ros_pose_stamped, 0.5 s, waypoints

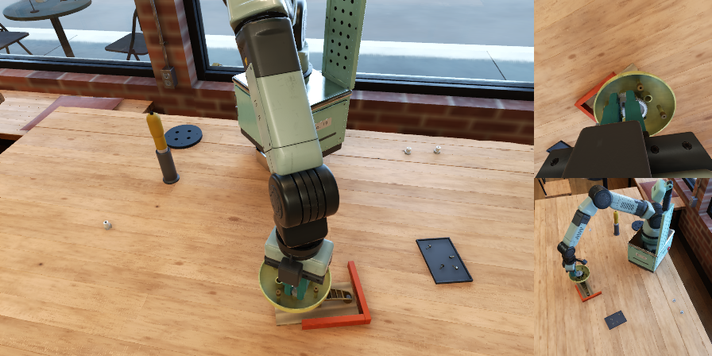R 297 433 127, 2 -1 -100, 54 -84 1, 11. Camera 496 680 667, -39 -63 -67, -83 55 -4
pose: {position: {x: 0.2970, y: 0.4331, z: 0.1266}, orientation: {x: 0.959, y: 0.282, z: 0.006, w: 0.006}}
gripper: {position: 0.0112}

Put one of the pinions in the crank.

pose: {position: {x: 0.2971, y: 0.4332, z: 0.1255}, orientation: {x: 0.959, y: 0.282, z: 0.006, w: 0.006}}
gripper: {position: 0.0262}
